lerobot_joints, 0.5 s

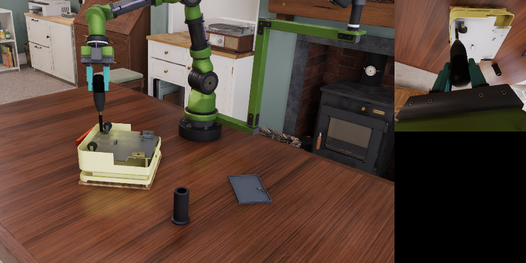R joints 13 9 -12 99 2 81 -105, 397 -90 1006, 23 28 -93, -76 65 1, 37. Camera 1057 870 1362, -70 -59 -40, -66 75 5
{"j1.pos": 12.7, "j2.pos": 8.8, "j3.pos": -12.4, "j4.pos": 99.4, "j5.pos": 1.7, "j6.pos": 80.6, "j7.pos": -105.3, "grip.pos": 40}

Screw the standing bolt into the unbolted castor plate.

{"j1.pos": 12.1, "j2.pos": 8.8, "j3.pos": -12.1, "j4.pos": 99.4, "j5.pos": 1.6, "j6.pos": 80.2, "j7.pos": -104.4, "grip.pos": 29}
